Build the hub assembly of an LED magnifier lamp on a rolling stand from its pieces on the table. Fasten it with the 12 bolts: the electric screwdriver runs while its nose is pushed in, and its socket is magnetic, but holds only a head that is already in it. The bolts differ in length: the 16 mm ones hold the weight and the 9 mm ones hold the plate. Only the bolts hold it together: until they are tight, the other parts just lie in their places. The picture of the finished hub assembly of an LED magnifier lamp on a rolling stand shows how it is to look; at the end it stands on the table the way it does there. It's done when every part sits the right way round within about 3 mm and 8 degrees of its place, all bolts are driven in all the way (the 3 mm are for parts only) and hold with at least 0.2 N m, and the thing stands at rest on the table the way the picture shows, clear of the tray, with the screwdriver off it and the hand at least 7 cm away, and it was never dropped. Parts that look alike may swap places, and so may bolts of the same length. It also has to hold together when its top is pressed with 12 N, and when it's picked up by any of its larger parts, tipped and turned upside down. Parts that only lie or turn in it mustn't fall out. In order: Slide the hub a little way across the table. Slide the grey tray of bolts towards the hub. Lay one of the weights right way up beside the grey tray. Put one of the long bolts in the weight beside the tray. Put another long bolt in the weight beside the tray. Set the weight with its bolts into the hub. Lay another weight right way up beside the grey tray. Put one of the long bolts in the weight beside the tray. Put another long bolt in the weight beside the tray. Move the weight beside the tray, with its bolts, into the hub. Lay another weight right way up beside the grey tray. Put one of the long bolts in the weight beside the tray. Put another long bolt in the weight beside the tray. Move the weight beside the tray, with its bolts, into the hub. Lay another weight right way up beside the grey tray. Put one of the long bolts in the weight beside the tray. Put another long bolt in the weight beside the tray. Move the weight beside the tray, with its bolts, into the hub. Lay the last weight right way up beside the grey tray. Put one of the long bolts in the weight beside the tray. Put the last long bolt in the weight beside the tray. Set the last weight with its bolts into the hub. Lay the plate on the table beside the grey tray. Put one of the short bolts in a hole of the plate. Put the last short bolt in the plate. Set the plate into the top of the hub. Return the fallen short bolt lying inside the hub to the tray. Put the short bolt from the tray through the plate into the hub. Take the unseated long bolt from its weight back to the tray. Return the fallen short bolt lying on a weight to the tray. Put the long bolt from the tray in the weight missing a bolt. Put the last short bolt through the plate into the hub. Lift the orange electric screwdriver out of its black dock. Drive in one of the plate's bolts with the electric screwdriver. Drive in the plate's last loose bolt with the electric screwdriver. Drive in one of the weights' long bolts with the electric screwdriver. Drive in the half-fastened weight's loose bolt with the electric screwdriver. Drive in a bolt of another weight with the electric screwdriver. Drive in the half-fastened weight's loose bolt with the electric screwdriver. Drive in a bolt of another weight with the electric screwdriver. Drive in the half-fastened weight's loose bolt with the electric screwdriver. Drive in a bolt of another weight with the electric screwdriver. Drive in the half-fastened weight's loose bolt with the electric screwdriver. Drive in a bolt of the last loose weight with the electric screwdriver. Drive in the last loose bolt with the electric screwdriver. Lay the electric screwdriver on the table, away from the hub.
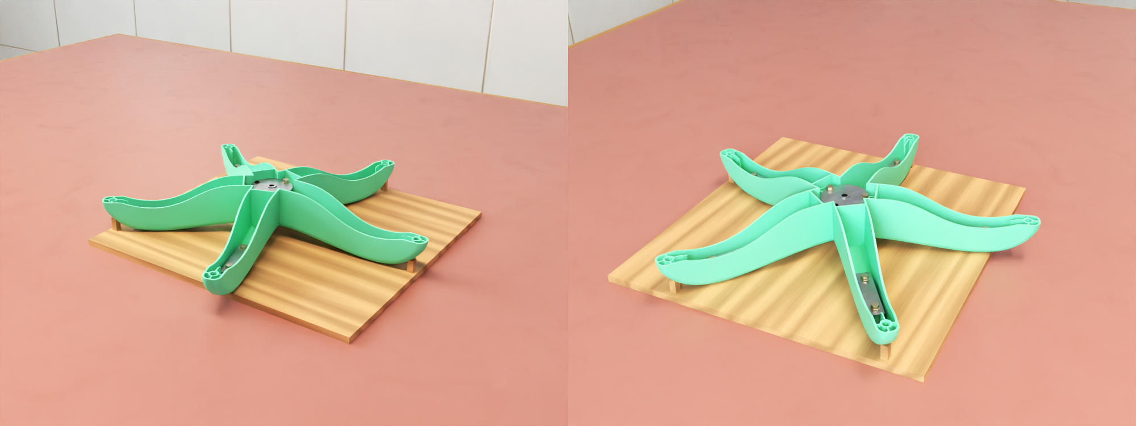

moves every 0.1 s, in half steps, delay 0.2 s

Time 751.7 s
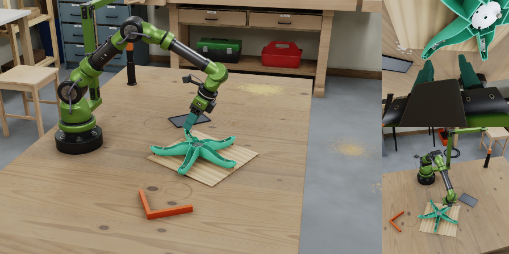C526 R496685629456589513470499405050e453599629

R495508511500466514500
R494508513501466513500
R495508511501468513500
R496508509501468513500
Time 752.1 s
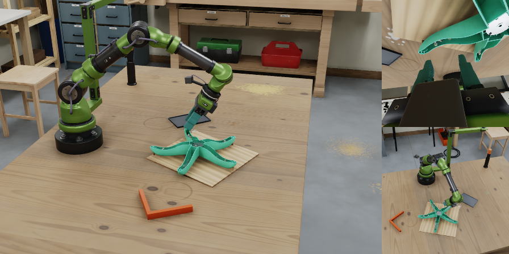C526 R495687632445583501496499400050e457604632

R497508508499474512500
R497506508499480509500
R498504503499488504500
hold
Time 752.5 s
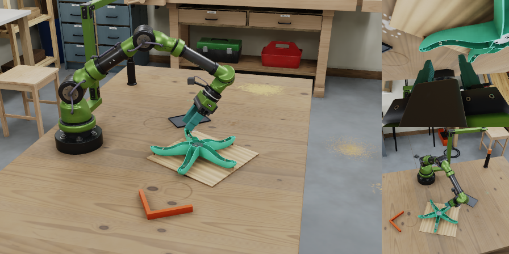C526 R494688634438578488519500402050e460608636

R500500500
hold
hold
hold
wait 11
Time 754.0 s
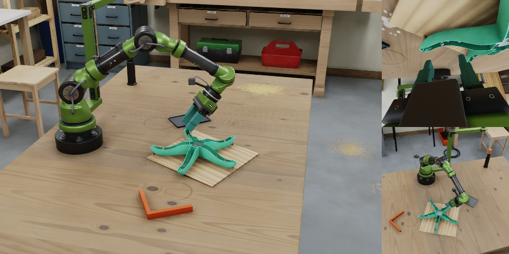C526 R494689635438577485524500403050e461609637

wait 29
R500500500500500500460
R500502500
R499504502501500503500
R499508502498500506500
R499508502497500508500
R500508500499500509500
R503508499499500509500
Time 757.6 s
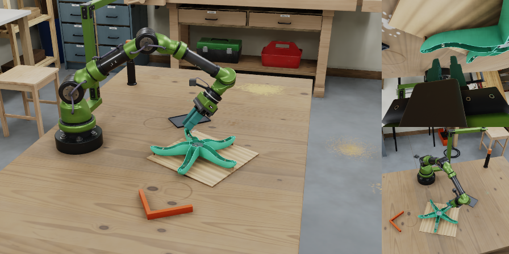C526 R494690635435574484524500403010e463611638

R502508501498500506500
R499510502
R500510500
R500510500
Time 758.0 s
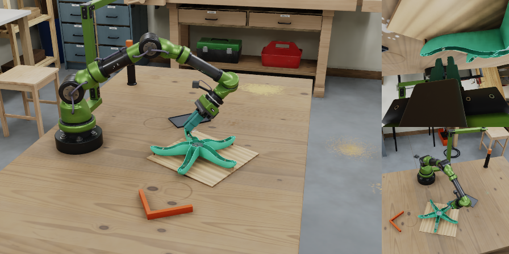C526 R494692635432571483524500403010e465615639

R500508500
R500508500
R500508500
R500506500
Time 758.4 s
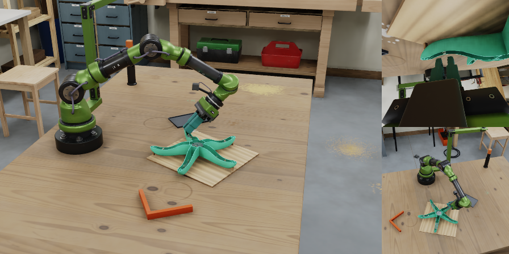C526 R494694635431571483524500403010e465616639

R500506500
R500506500
R500506500
R500504500
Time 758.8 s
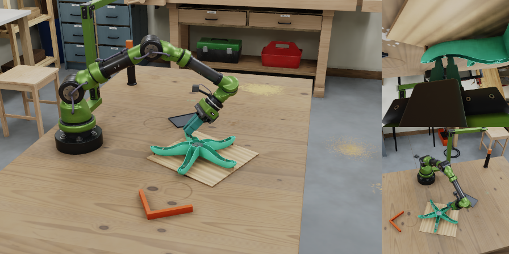C526 R494695635432571483524501403010e465617639

R500504500
R500504500
hold
R500500500500500500490
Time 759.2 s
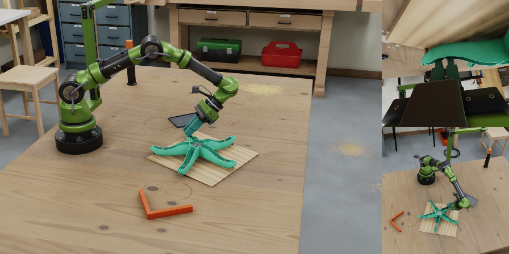C526 R494696635432571483524500403010e466617639

hold
hold
hold
hold
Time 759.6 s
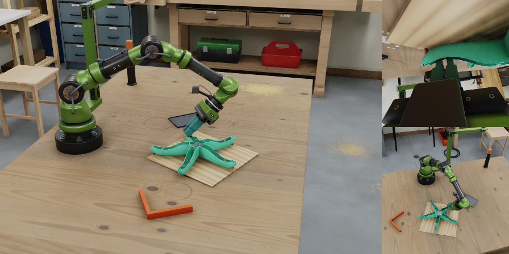C526 R494696635432571483524500403006e466617639

hold
hold
hold
hold
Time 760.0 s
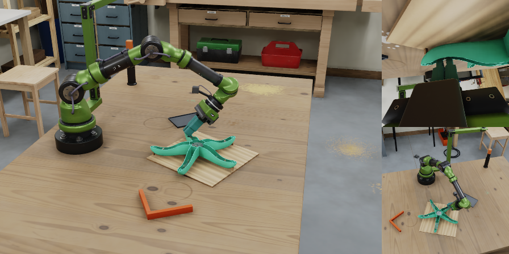C526 R494696635432571483524500403006e466617639

Re500502514
hold
hold
hold
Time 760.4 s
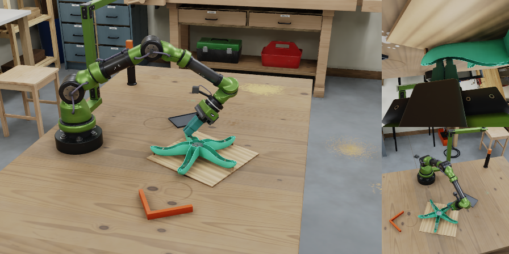C526 R494696635431571483524500403006e466617640

hold
hold
hold
hold
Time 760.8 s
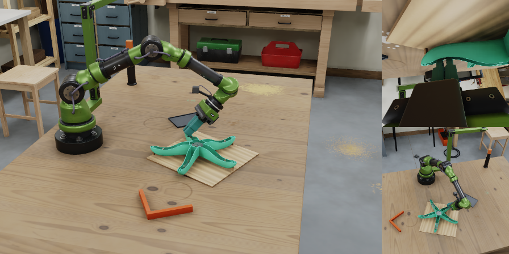C526 R494696635431571483524500403006e466617640

hold
hold
hold
hold
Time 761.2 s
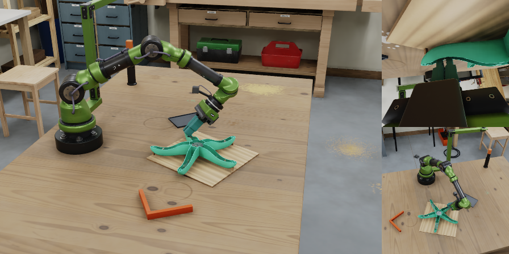C526 R494696635431571483524500403006e466617640

hold
hold
hold
hold
hold
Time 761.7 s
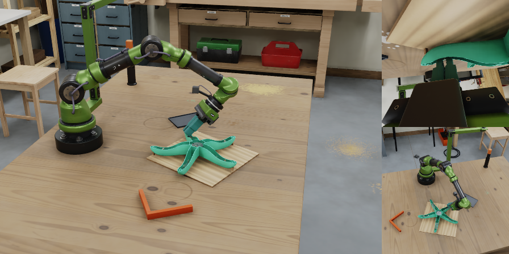C526 R494696635431571483524500403006e466617640

hold
hold
hold
hold
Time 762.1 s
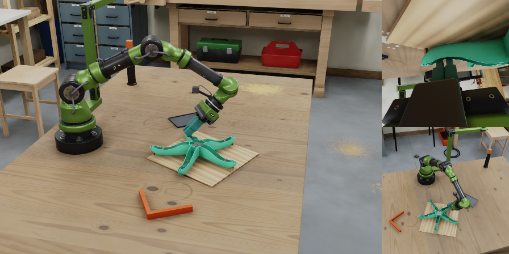C526 R494696635431571483524500403006e466617640

hold
hold
hold
hold
hold
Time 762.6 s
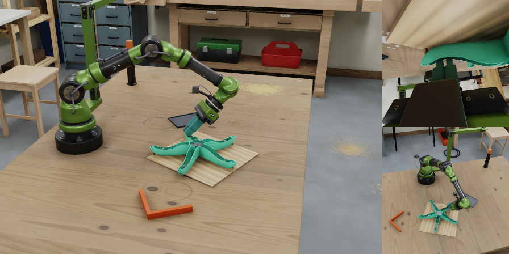C526 R494696635431571483524500403006e466617640

hold
hold
hold
hold
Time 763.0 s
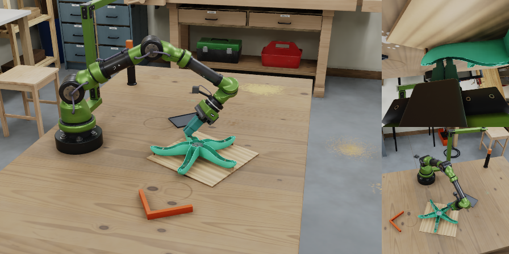C526 R494696635431571483524500403006e466617640

hold
hold
hold
hold
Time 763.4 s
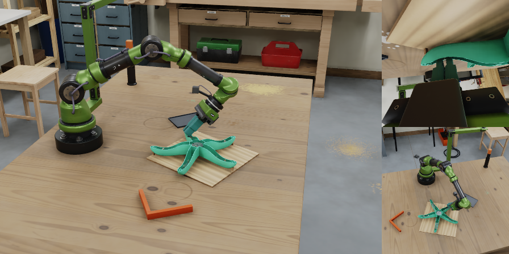C526 R494696635431571483524500403006e466617640

hold
hold
hold
hold
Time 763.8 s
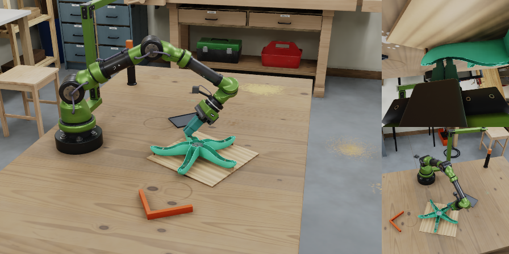C526 R494696635431571483524500403006e466617640

hold
hold
hold
R500496500
R500492500
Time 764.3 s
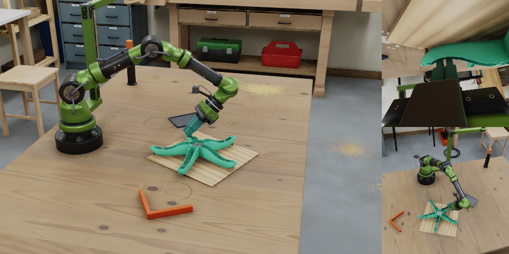C526 R494696635431571483524500403006e466617640

R500490500
R498488499
R498484499
R499480502
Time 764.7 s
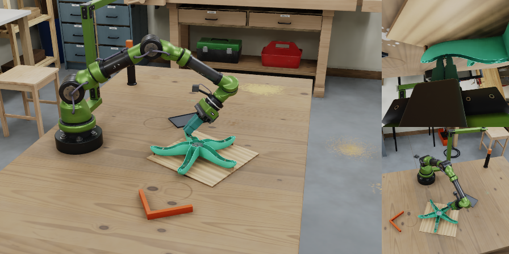C526 R494695635432571483524500403006e465616640

R498474506
R497474515
R495484526
R492496530
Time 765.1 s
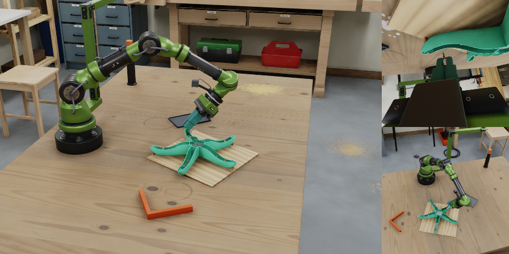C526 R493690636432571483524500403006e464614641

R492502530
R495504526
R498508513
R498510503
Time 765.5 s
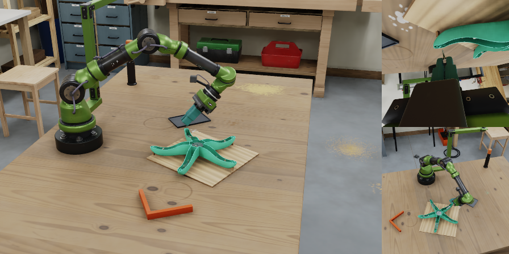C526 R492689643432571483524500403006e463612644

R499508502
R500506500
hold
R500504500
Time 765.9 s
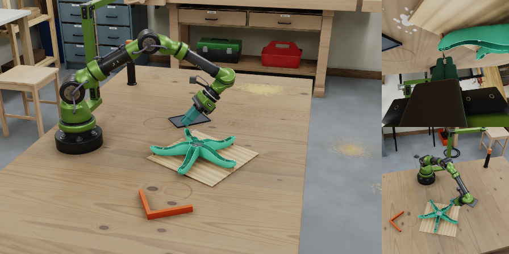C526 R491691643431571483524500403006e463613644

hold
hold
hold
hold
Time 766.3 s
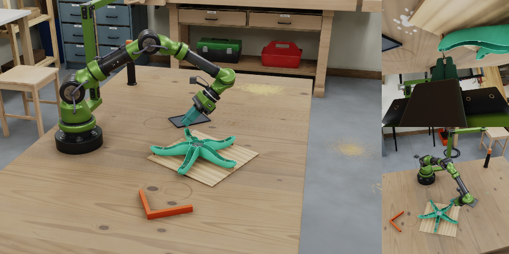C526 R491691643431571483524500403006e463613644

hold
hold
hold
hold
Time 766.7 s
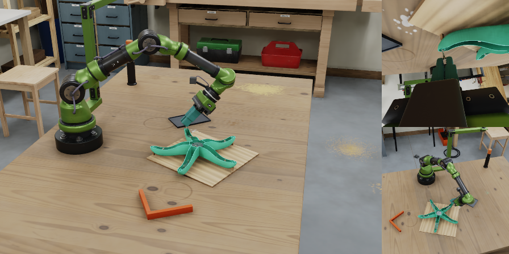C526 R492691643431571483524500403006e463613644

hold
hold
hold
hold
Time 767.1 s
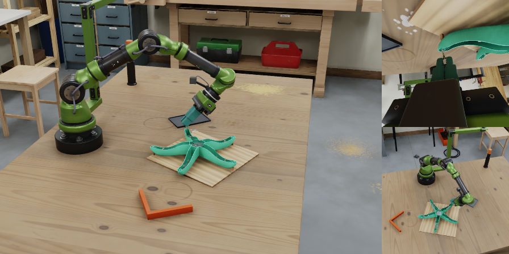C526 R492691643431571483524500403006e463613644

hold
hold
hold
hold
hold
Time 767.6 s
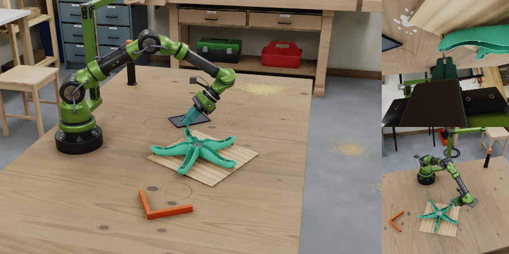C526 R492691643431571483524500403006e463613644

hold
hold
hold
hold
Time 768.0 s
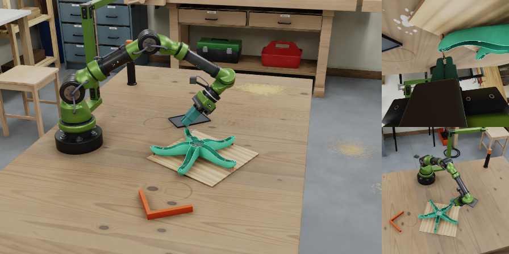C526 R492691643431571483524500403006e463613644

hold
hold
hold
hold
hold
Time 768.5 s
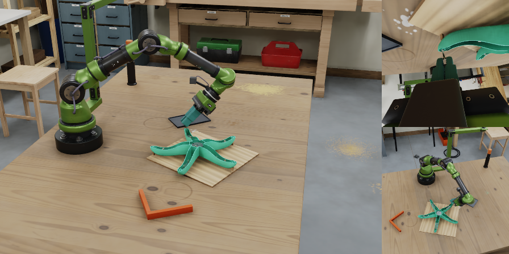C526 R492691643431571483524500403006e463613644

hold
hold
hold
hold
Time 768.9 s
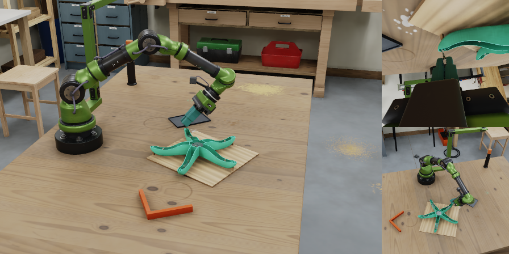C526 R492691643431571483524500403006e463613644

hold
hold
hold
hold
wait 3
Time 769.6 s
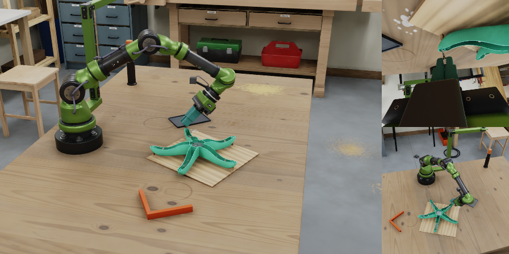C526 R492691643431571483524500403006e463613644

hold
hold
hold
hold
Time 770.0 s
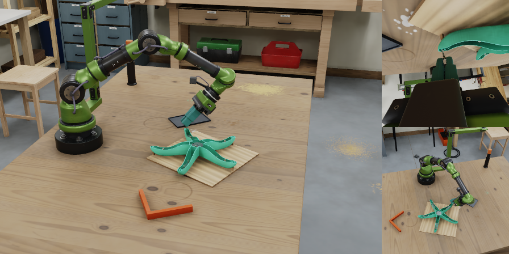C526 R492691643431571483524500403006e463613644

hold
hold
hold
hold
hold
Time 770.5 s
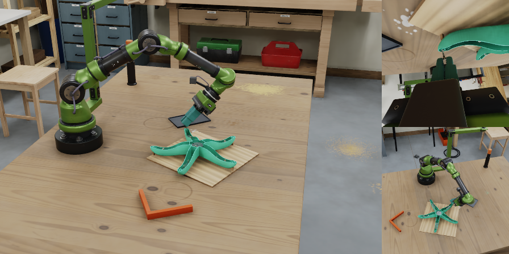C526 R492691643431571483524500403006e463613644

hold
hold
hold
hold
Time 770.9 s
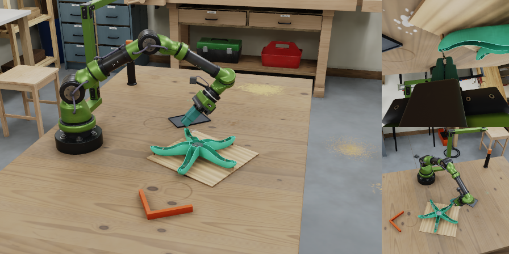C526 R492691643431571483524500403006e463613644

hold
hold
hold
hold
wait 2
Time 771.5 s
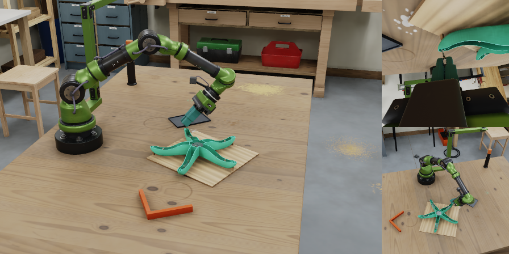C526 R492691643431571483524500403006e463613644

hold
hold
hold
hold
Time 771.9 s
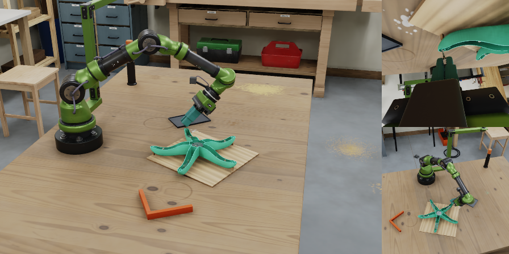C526 R492691643431571483524500403006e463613644

hold
hold
hold
hold
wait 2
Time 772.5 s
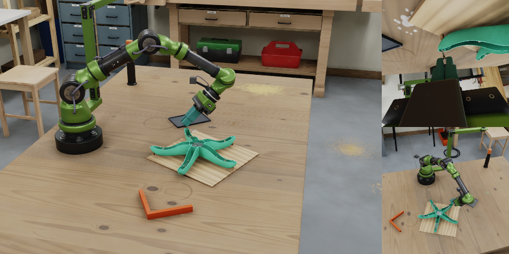C526 R492691643431571483524500403006e463613644

hold
hold
hold
hold
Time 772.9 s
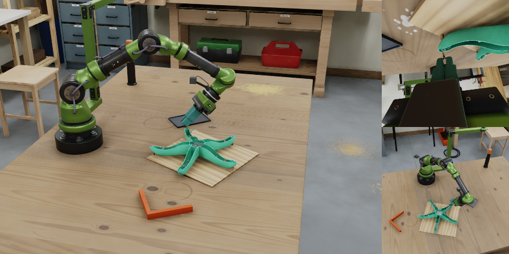C526 R492691643431571483524500403006e463613644

hold
hold
hold
hold
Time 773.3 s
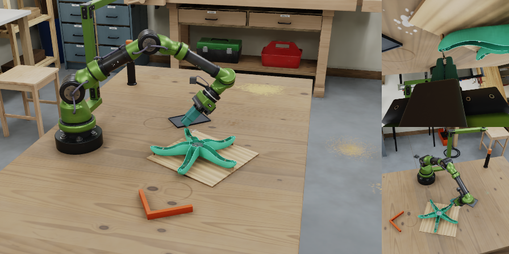C526 R492691643431571483524500403006e463613644

hold
hold
hold
hold
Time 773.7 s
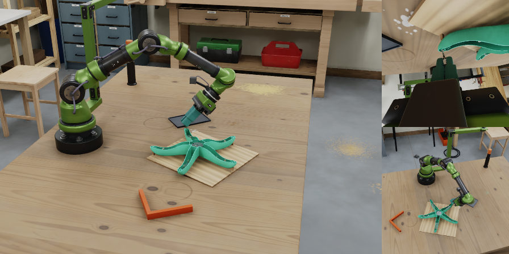C526 R492691643431571483524500403006e463613644

hold
hold
hold
hold
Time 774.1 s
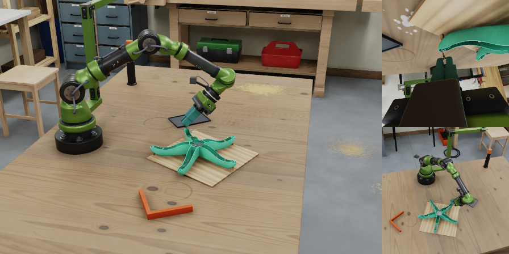C526 R492691643431571483524500403006e463613644

hold
hold
hold
hold
hold
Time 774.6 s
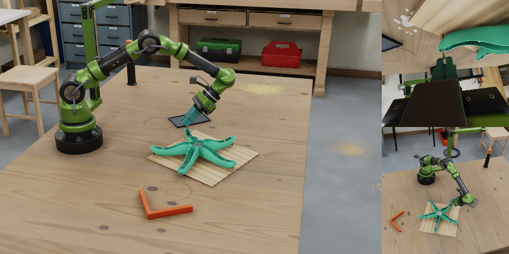C526 R492691643431571483524500403006e463613644

hold
hold
hold
hold
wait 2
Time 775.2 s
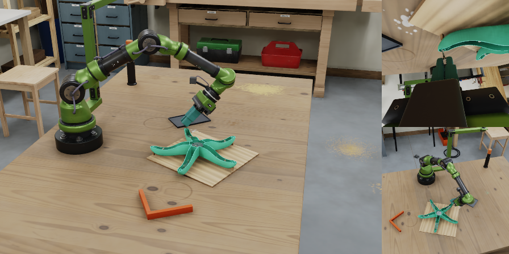C526 R492691643431571483524500403006e463613644

hold
hold
hold
hold
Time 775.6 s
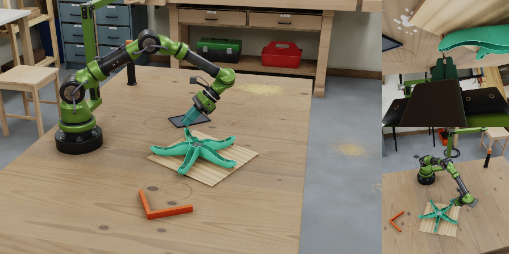C526 R492691643431571483524500403006e463613644

hold
hold
hold
hold
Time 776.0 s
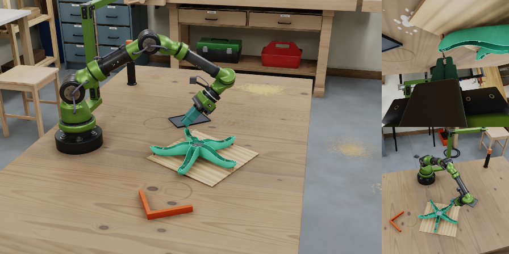C526 R492691643431571483524500403006e463613644

hold
hold
hold
hold
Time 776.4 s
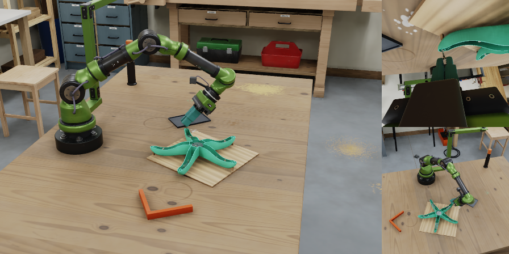C526 R492691643431571483524500403006e463613644

hold
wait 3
R498500499
R498498499
R501498498
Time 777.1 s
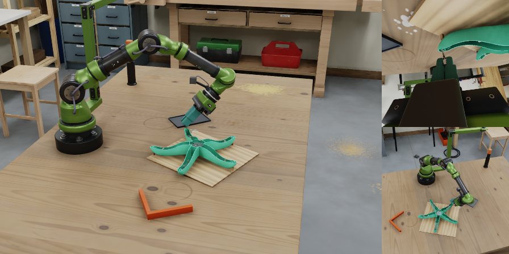C526 R491691643431571483524500403006e463613644

R502498497
R501500498
R500502500
R500504500
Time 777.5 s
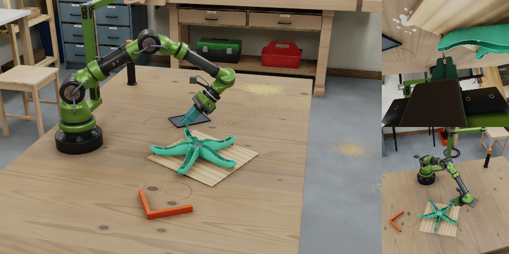C526 R492690643432571483524500403006e463613644

R500504500
hold
hold
hold
